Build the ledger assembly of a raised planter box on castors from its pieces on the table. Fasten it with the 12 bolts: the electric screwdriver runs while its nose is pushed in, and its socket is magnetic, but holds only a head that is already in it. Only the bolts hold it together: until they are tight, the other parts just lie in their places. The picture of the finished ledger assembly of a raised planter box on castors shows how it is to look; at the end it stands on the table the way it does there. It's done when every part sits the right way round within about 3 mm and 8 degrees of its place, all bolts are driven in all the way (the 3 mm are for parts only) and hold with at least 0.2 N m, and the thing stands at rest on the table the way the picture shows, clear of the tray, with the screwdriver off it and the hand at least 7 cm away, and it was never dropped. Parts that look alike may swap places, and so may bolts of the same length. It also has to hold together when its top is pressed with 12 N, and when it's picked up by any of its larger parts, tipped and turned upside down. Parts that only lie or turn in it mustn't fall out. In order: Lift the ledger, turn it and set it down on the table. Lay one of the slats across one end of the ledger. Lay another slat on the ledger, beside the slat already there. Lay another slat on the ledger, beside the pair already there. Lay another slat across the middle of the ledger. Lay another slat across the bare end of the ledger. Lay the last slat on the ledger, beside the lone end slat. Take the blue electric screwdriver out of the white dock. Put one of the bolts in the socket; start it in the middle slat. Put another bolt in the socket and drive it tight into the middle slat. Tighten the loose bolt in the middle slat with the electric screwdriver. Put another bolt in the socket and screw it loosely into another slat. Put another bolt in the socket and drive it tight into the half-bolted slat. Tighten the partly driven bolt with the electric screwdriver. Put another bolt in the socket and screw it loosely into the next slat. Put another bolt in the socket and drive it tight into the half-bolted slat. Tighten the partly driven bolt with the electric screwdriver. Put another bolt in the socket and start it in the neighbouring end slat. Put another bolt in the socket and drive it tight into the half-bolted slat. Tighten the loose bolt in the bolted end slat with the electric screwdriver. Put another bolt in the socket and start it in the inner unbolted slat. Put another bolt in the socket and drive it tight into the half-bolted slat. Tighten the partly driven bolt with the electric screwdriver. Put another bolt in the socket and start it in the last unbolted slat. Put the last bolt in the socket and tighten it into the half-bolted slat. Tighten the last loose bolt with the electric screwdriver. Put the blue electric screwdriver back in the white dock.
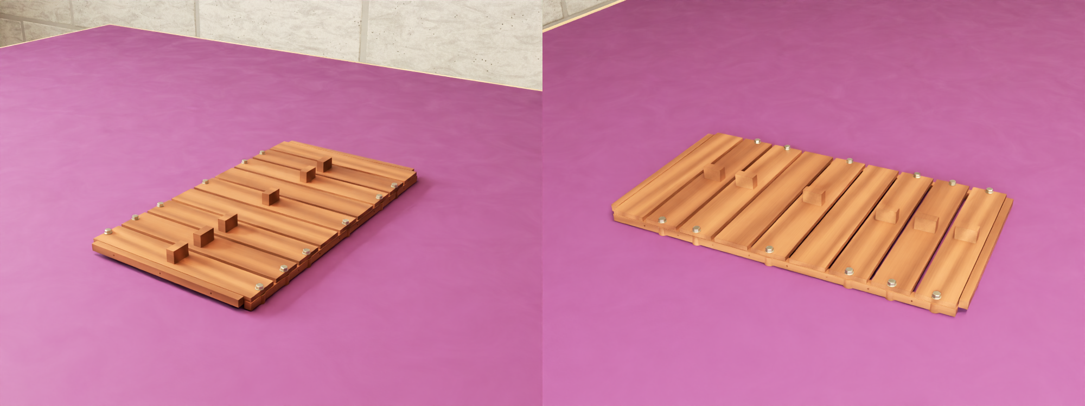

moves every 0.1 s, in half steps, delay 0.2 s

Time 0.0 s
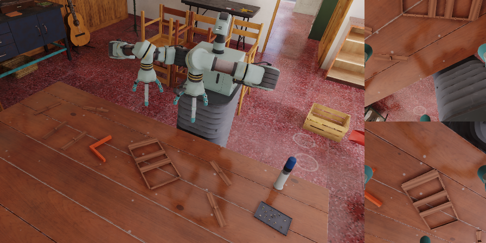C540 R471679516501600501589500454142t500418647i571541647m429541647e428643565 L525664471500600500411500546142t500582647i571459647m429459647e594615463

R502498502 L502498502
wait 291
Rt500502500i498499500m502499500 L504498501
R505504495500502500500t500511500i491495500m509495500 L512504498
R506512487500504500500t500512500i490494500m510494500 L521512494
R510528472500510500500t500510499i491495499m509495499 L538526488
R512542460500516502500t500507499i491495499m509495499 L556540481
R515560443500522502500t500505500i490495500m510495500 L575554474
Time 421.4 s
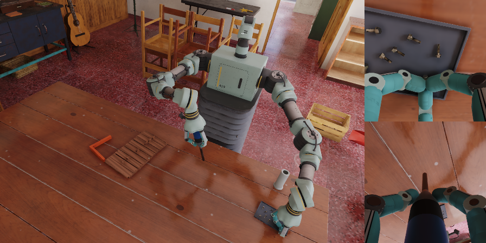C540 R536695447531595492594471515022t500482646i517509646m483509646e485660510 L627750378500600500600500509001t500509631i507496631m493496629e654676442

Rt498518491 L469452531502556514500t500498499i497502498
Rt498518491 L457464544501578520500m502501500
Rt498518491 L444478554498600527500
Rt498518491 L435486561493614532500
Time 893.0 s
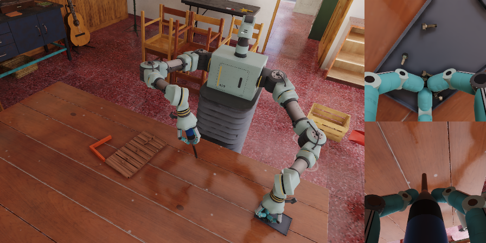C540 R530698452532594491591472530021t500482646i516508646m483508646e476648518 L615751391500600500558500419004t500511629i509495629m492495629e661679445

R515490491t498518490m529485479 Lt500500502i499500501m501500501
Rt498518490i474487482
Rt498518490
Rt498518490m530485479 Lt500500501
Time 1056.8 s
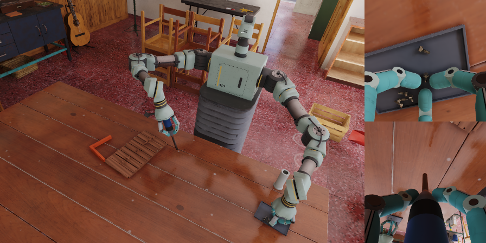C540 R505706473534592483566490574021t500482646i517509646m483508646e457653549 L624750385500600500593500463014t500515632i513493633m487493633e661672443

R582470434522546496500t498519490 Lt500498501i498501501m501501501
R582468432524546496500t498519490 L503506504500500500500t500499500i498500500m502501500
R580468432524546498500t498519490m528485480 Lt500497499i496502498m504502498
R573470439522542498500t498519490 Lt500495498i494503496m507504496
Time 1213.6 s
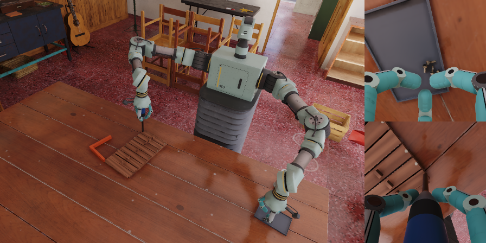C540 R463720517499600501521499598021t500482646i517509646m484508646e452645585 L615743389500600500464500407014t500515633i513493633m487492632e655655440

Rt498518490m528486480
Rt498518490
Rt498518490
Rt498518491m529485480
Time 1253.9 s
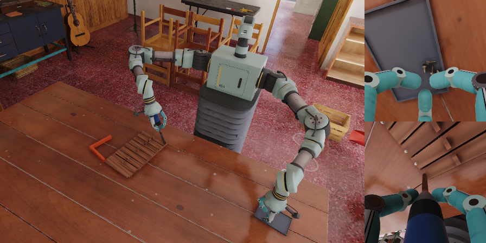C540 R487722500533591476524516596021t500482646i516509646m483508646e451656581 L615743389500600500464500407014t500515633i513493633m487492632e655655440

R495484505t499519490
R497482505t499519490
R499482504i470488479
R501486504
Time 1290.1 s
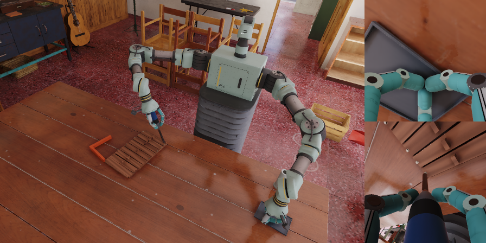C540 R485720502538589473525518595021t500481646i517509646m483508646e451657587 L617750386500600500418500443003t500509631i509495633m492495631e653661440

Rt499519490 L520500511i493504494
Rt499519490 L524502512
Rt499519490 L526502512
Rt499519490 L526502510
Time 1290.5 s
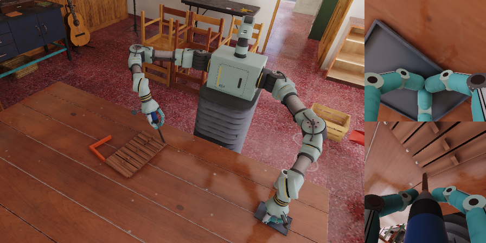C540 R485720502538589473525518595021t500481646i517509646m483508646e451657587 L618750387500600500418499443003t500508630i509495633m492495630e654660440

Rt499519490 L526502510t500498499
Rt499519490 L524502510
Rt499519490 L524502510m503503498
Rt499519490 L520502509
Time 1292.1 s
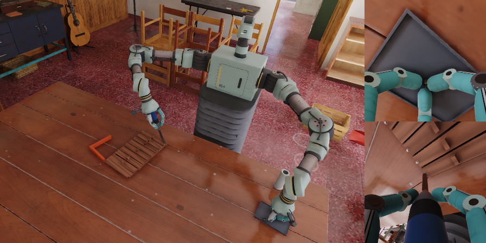C540 R485720502538589473525518595021t500481646i517509646m483508646e451657587 L625750390500600500418500443009t500512630i512493632m490493630e662659442

Rt499519490 L494460515500426500500t500501501m500500501
Rt499519490 L493464517500412500500t500501501m500500501
Rt499519490 L494472515500420500500t500501501m499500501
Rt499519490 L496482511500448500500t500501501m499500501
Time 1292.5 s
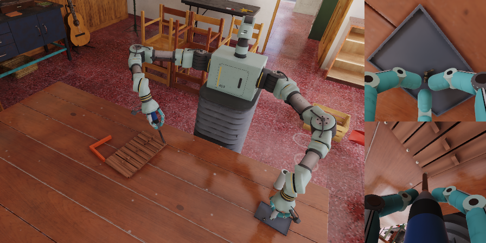C540 R485720502538589473525518595021t500481646i517509646m483508646e451657587 L624745391500600500432500427012t500513631i513493632m488493631e663656442

Rt499519490 L499490506500474500500t500501501
Rt499519490
Rt499519490
Rt499519490
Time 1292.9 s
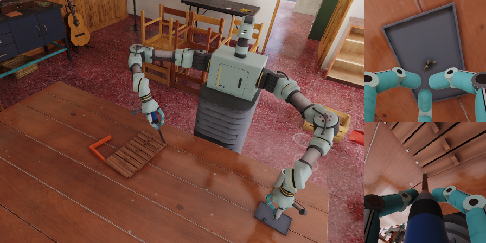C540 R485720502538589473525518595021t500481646i517509646m483508646e451657587 L623742393500600500463500407013t500514632i513493632m487493632e665654443

Rt499519490 L500498502
Rt499519490
Rt499519490
Rt499519490
Rt499519490
Rt499519490
Rt499519490
Rt499519490
Rt499519490
Rt499519490
Rt499519490
Rt499519490
Rt499519490
Rt499519490
Rt499519490i469485478
Rt499519490
Rt499519490
Rt499519490
Rt499519490
Rt499519490
Rt499519490
Rt499519490
Rt499519490
Rt499519490
Rt499519490
Rt499519490
Rt499519490
Rt499519490
Rt499519490
Rt499519490
Rt499519490
Rt499519490
Rt499519490
Rt499519490
Rt499519490
Rt499519490
Rt499519490
Rt499519490
Rt499519490
Rt499519490
Rt499519490
Rt499519490
Rt499519490
Rt499519490
Rt499519490
Rt499519490
Rt499519490
Rt499519490
Rt499519490
Rt499519490
Rt499519490
Rt499519490
Rt499519490
Rt499519490
Rt499519490
Rt499519490
Rt499519490
Rt499519490
Rt499519490
Rt499519490
Rt499519490
Rt499519490
Rt499519490
Rt499519490
Rt499519490
Rt499519490
Rt499519490
Rt499519490
Rt499519490
Rt499519490
Rt499519490
Rt499519490
Rt499519490
Rt499519490
Rt499519490
Rt499519490
Rt499519490
Rt499519490
Rt499519490
Rt499519490
Rt499519490
Rt499519490
Rt499519490
Rt499519490i469485477
Rt499519490
Rt499519490
Rt499519490
R502488502t499519490 L502496502500506500500
R502478502t499519490 L502496502500516500500
R502460502t499519490 L505492503500532500500
R502446502t499519490 L505490503500546500500
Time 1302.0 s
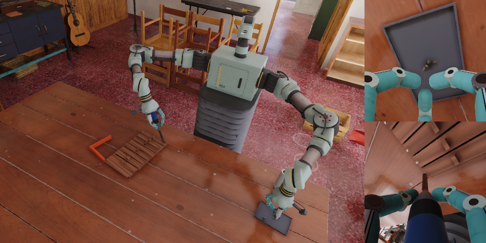C540 R485720502538589473525518595021t500481646i517508646m483508646e451657587 L623742393500600500463500407013t500515632i513493632m487493632e665654443

R504432499502500500500t499519490 L505490503500558500500
R507424495504504499500t499519490 L505492503500564500500
R519428483508510499500t499519490e501468467 L503500504500558500500
R533436468512518496500t499519490 L503506504500546500500e491504497
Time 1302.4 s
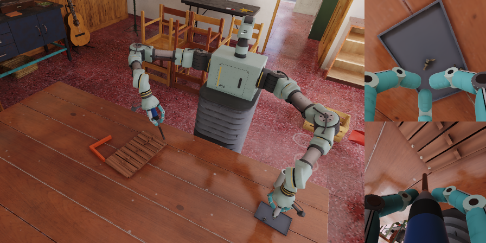C540 R485712502538589473525518595021t500481646i517508646m483508646e451655588 L624741393500600500442500418013t500515632i513493632m487493632e665653443

R551454451517528495500t499519490e503468420 L503510504500528500500
R564464435521536492500t499519490 L502508502
R573480423525542492500t499519490 L502508502500504500500
R578484418527546492500t499519490
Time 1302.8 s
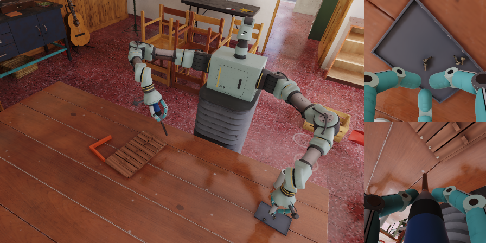C540 R489701497537590475534512593021t500481646i517508646m483508646e451649581 L624742393500600500421500439013t500515632i513493632m487493632e665653443

R579484416527548493500t499519490
R580486418527548493500t499519490
R580486418525548494500t499519490
R582486418525550494500t499519490
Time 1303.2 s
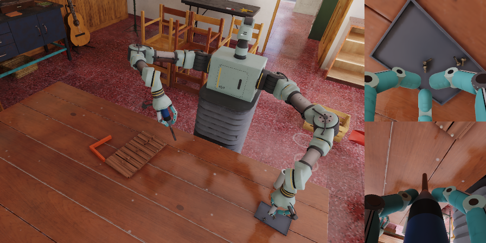C540 R502699483535591480557496582021t500481646i517508646m483508646e454645560 L624743393500600500420500441013t500515632i513493632m487493632e665654443

R582486418526550496500t499519490
R582486418526550496500t499519490
R580486418526550498500t499519490
R578486420524550498500t499519490
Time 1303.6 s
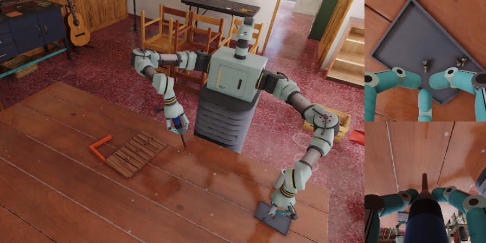C540 R516697469533593485578482560021t500481646i517508646m483508646e462642539 L624743393500600500420500441013t500515632i513493632m487493632e665654443

R573486427522546498500t499519490
R564488435518540499500t499519490
R549488451514530500500t499519490
R533492466508522501500t499519490
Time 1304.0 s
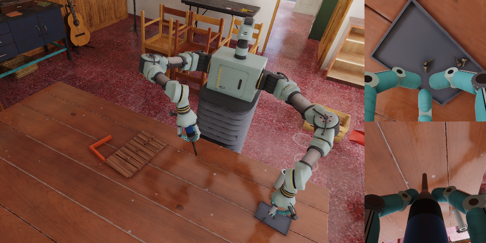C540 R529696455531595491591473532021t500481646i517508646m483508646e475640521 L625743393500600500420500441013t500515632i513493632m487493632e665654443

R516492485504512499500t499519490
Rt499519490
Rt499519490
Rt499519490
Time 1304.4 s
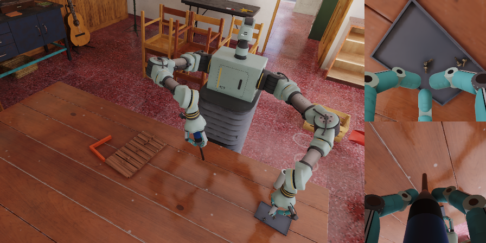C540 R537695447530595493595472515021t500481646i517508646m483508646e484639513 L625743393500600500420500441013t500515632i513493632m487493632e665654443

Rt499519490
R500496502t499519490
Rt499519490
Rt499519490
Rt499519490
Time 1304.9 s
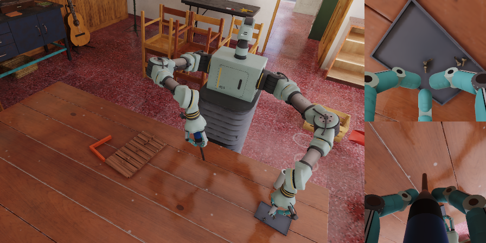C540 R537695447530595493595471515021t500481646i517508646m483508646e484639513 L625743393500600500420500441013t500515632i513493632m487493632e665654443

Rt499519490
Rt499519490
Rt499519490
Rt499519490
Rt499519490
Rt499519490
Rt499519490
Rt499519490
Rt499519490
Rt499519490
Rt499519490
Rt499519490
Rt499519490
Rt499519490
Rt499519490
Rt499519490
Rt499519490
Rt499519490
Rt499519490
Rt499519490
Rt499519490
Rt499519490
Rt499519490
Rt499519490
Rt499519490
Rt499519490
Rt499519490
Rt499519490
Rt499519490
Rt499519490i470485478
Rt499519490
Rt499519490
Rt499519490
Rt499519490
Rt499519490
Rt499519490
Rt499519490
Rt499519490
Rt499519490
Rt499519490
Rt499519490
Rt499519490
Rt499519490
Rt499519490
Rt499519490
Rt499519490
Rt499519490
Rt499519490
Rt499519490
Rt499519490
Rt499519490
Rt499519490
Rt499519490
Rt499519490m528486480
Rt499519490
Rt499519490
Rt499519490
Rt499519490
Rt499519490
Rt499519490
Rt499519490
Rt499519490
Rt499519490
Rt499519490
Rt499519490
Rt499519490
Rt499519490
Rt499519490
Rt499519490
Rt499519490
Rt499519490
Rt499519490
Rt499519490
Rt499519490
Rt499519490
Rt499519490
Rt499519490
Rt499519490
Rt499519490
Rt499519490
Rt499519490
Rt499519490
Rt499519490
Rt499519490
Rt499519490
Rt499519490
Rt499519490
Rt499519490
Rt499519490m527485480
Rt499519490
Rt499519490
Rt499519490
Rt499519490
Rt499519490
Rt499519490
Rt499519490 L500502502
Rt499519490 L500512502
Rt499519490 L500524502500498500500
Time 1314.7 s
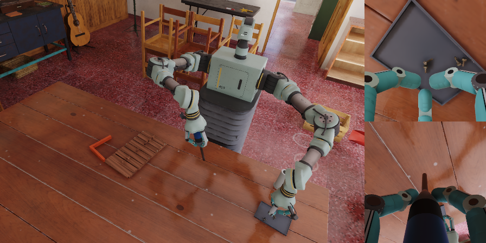C540 R537695447530595493595471515021t500481646i517508646m483508646e484639513 L625743393500600500420500441013t500515632i513493632m487493632e665654443

Rt499519490 L501530504
Rt499519490 L501530504
Rt499519490 L501526504
Rt499519490 L501516504
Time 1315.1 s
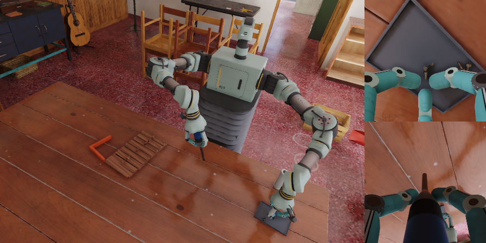C540 R537695447530595493595471515021t500481646i517508646m483508646e484639513 L625748393500600500420500440013t500515632i513493632m487493632e665656443

Rt499519490 L501510504
Rt499519490 L501506504
Rt499519490 Lt500501501m499500501
Rt499519490
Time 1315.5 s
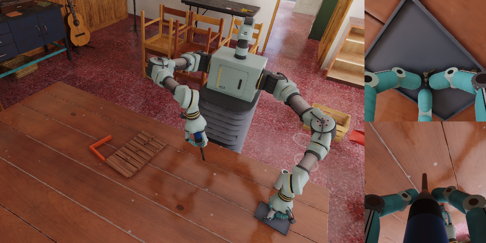C540 R537695447530595493595471515021t500481646i517508646m483508646e484639513 L625750393500600500420500440013t500514632i513493632m488493632e664659442

Rt499519490 Lt500499500i498501499m502501499
Rt499519490 Lt500497498i495503497m505503497
Rt499519490 Lt500496497i494504496m506504496
Rt499519490 Lt500497499
Rt499519490 Lt500498500i497502499m503502499
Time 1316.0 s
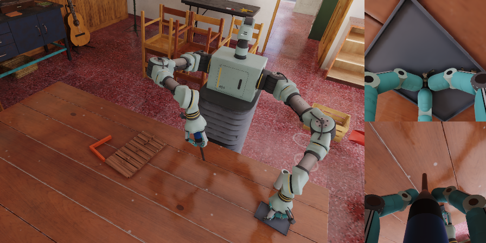C540 R537695447530595493595471515021t500481646i517508646m483508646e484639513 L624751393500600500420500440007t500512630i510494630m491494630e664659442

Rt499519490
Rt499519490 Lt500500502i500500501m500499501
Rt499519490 Lm500499501
Rt499519490
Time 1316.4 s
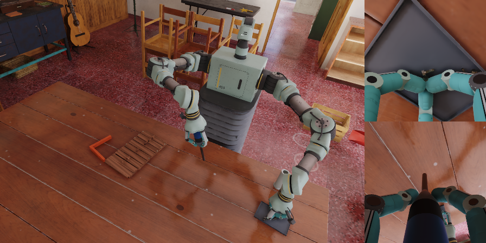C540 R537695447530595493595471515021t500481646i517508646m483508646e484639513 L624751393500600500420500440002t500510629i508496629m493497629e664659442

Rt499519490 Li499500501
Rt499519490 Lm501500501
Rt499519490
Rt499519490 Lt500500501
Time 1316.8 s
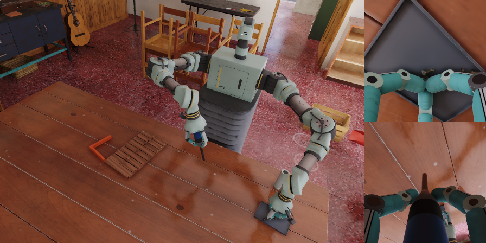C540 R537695447530595493595471515021t500481646i517508646m483508646e484639513 L624751393500600500420500440002t500509629i508496629m493496629e664659442

Rt499519490 Lt500499501
Rt499519490
Rt499519490
Rt499519490 Li498501500m502501500
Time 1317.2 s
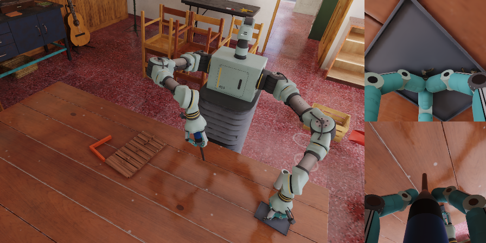C540 R537695447530595493595471515021t500481646i517508646m483508646e484639513 L624751393500600500420500440001t500509630i508496630m493496630e664659442

Rt499519490
Rt499519490 L503498506
Rt499519490 L503494506t500499500i498501499
Rt499519490 L501488506t500498500
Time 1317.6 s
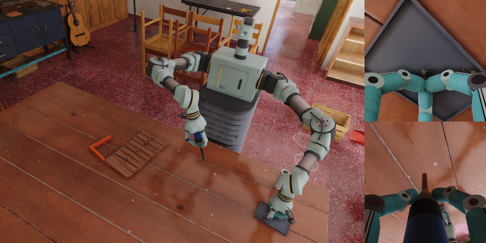C540 R537695447530595493595471515021t500481646i517508646m483508646e484639513 L624751393500600500420500440001t500509630i507496630m493496630e664659442

Rt499519490 L501482504
Rt499519490 L499482504
Rt499519490 L501486504i497501499m503501499
Rt499519490 Lt500498499
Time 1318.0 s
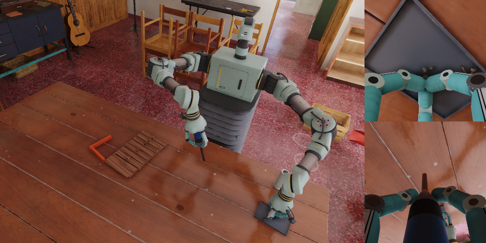C540 R537695447530595493595471515021t500481646i517508646m483508646e484639513 L625749393500600500420500440001t500509631i507496631m493496631e664658442

Rt499519490
Rt499519490 Li497502498m503502498
Rt499519490
Rt499519490
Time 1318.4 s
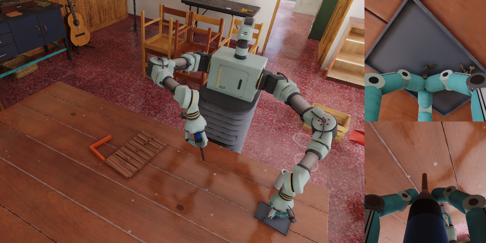C540 R537695447530595493595471515021t500481646i517508646m483508646e484639513 L625749393500600500420500440000t500508631i507496631m493496631e665658443

Rt499519490
Rt499519490
Rt499519490
Rt499519490
Rt499519490
Rt499519490
Rt499519490
Rt499519490m528486481
Rt499519490
Rt499519490
Rt499519490
Rt499519490m528486480 L498494502
Rt499519490 L498490502
Rt499519490 L498480502
Rt499519490 L501468504
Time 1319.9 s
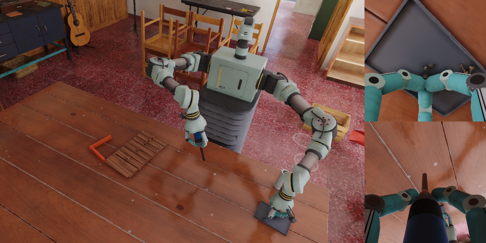C540 R537695447530595493595471515021t500481646i517508646m483508646e484639513 L625749393500600500420500440000t500508631i507496631m493496631e665658443

Rt499519490 L495458509501506504500
Rt499519490 L484450515501512508500
Rt499519490 L464452528503528516500
Rt499519490 L448460539504542524500e511486504
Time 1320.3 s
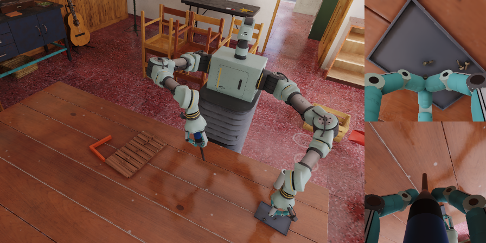C540 R537695447530595493595471515021t500481646i517508646m483508646e484639513 L625745393500600500420500440000t500508631i507496631m493496631e666655443

Rt499519490 L430474554504558534500
Rt499519490 L413484563501568540500
Rt499519490 L404492570498574547500
Rt499519490 L402496571492576550500
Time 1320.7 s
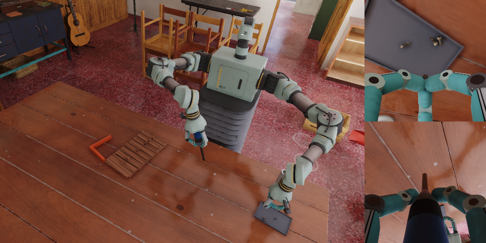C540 R537695447530595493595471515021t500481646i517508646m483508646e484639513 L616738398488599503409490459000t500508631i507496631m493496631e669652444

R499498504t499519490 L402496571488576553500
Rt499519490 L400498571483574556500
R500502502t499519490 L398496571477570557500
R502504502t499519490 L399498573473568559500
